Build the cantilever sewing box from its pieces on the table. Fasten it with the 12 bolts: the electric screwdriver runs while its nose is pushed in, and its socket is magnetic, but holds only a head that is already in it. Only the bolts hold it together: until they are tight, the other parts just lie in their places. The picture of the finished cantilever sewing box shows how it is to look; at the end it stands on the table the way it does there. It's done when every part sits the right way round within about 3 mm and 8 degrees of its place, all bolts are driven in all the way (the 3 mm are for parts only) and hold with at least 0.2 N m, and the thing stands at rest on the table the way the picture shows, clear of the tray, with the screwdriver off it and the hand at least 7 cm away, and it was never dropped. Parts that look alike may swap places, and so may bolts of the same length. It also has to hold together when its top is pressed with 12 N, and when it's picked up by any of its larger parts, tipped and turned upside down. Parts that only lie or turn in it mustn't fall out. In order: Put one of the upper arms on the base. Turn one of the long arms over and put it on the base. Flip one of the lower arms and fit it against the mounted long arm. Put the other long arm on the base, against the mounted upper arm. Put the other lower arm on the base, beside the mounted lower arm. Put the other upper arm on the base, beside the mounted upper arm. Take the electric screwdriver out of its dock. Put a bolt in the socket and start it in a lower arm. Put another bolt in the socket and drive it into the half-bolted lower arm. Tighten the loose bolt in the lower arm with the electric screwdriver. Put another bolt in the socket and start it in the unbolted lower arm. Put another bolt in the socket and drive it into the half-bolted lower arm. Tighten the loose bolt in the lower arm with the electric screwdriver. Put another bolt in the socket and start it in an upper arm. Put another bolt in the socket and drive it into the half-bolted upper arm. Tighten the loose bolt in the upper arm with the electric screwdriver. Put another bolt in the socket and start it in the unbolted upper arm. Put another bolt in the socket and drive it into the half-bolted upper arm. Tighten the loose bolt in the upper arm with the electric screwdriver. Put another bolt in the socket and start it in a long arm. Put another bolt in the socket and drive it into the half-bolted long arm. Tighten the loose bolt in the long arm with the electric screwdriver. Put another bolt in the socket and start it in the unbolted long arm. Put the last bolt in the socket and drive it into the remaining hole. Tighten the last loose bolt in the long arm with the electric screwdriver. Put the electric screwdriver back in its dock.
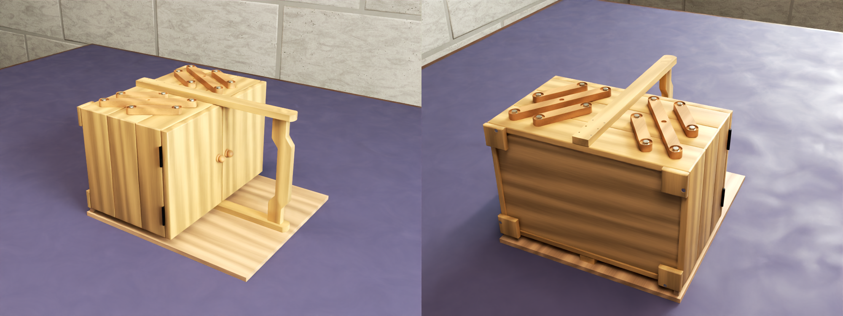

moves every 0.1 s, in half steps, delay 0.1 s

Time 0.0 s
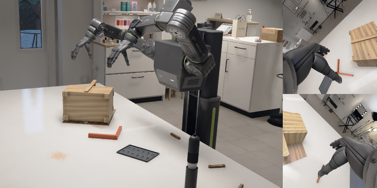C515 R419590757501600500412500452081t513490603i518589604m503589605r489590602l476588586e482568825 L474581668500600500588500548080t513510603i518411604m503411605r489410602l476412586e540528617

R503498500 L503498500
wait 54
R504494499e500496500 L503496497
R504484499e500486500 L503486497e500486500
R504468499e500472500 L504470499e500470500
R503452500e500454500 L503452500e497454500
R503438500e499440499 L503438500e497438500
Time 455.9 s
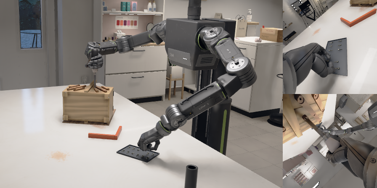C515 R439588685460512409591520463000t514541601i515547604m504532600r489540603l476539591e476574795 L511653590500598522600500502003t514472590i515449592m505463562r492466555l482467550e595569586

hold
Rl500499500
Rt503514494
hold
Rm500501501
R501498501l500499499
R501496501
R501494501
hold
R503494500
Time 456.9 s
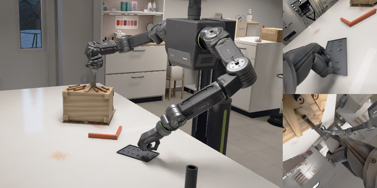C515 R439588685460512409591520463000t514541601i515547604m504532600r489540603l476540590e476574795 L511653590500598522600500502003t514472590i515449592m505463562r492466555l482467550e595569586

R503496500
R503498500
R501500501
R501502501
Rt503514493
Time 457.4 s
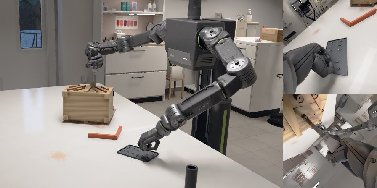C515 R439588685460512409591520463000t514541601i515547604m504532600r489540603l476540590e476574795 L511653590500598522600500502003t514472590i515449592m505463562r492466555l482467550e595569586

hold
hold
Ri501482491
hold
Rt502513494
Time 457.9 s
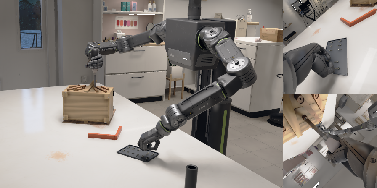C515 R439588685460512409591520463000t514541601i518547604m504532600r489540603l476540590e476574795 L511653590500598522600500502003t514472590i515449592m505463562r492466555l482467550e595569586

R503500503
Rm500500501
R503498503m500500501
R501496501m500500499
R500494503m500500499
hold
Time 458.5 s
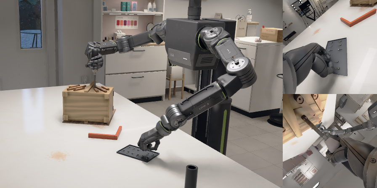C515 R439588685460512409591520463000t514541601i518546604m504532600r489540603l476540590e476574795 L511653590500598522600500502003t514472590i515449592m505463562r492466555l482467550e595569586

Rl500498500
hold
R501498501t503513494
R501500501
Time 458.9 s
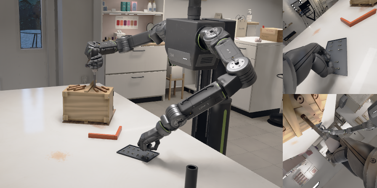C515 R439587685460512409591520463000t514541601i518546604m504532600r489540603l476540591e476574795 L511653590500598522600500502003t514472590i515449592m505463562r492466555l482467550e595569586

R501502501m500501501
Rl501498499
hold
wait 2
R501500501
